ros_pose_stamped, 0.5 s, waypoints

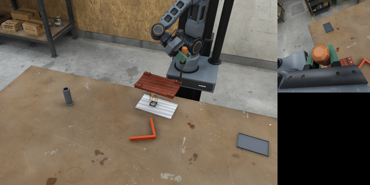R 342 13 339, 23 85 -48, 97 -26 0, 29. Base. Camera 1387 123 979, -72 -24 -65, -32 95 0
pose: {position: {x: 0.3424, y: 0.0132, z: 0.3391}, orientation: {x: -0.683, y: -0.523, z: -0.406, w: 0.309}}
gripper: {position: 0.0292}
base: {forward: 0.0000, left: 0.0000, turn_left: 0.000}

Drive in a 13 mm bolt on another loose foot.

pose: {position: {x: 0.3424, y: 0.0134, z: 0.3372}, orientation: {x: -0.684, y: -0.523, z: -0.404, w: 0.309}}
gripper: {position: 0.0000}
base: {forward: 0.0001, left: 0.0000, turn_left: 0.000}
